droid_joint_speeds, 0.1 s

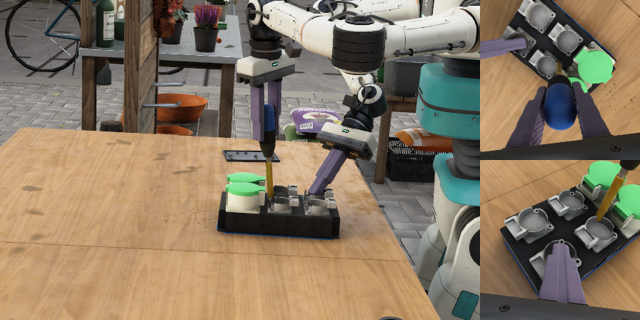R joints 82 6 -128 116 8 -54 -81, 349 118 827, 42 57 -70, 80 -60 0, 0. L joints 81 40 -80 98 90 -92 21, 463 155 960, -5 -11 -99, 59 80 -12, 36. Torso joints 399. Base. Camera 337 1789 1363, 10 -96 -27, -99 -12 6

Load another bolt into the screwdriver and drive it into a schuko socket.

[0.00, -0.01, 0.00, -0.02, 0.02, 0.01, -0.01, 1.00, -0.05, 0.16, 0.05, 0.08, 0.03, 0.09, -0.06, 0.79, 0.000, 0.000, 0.000, 0.00]
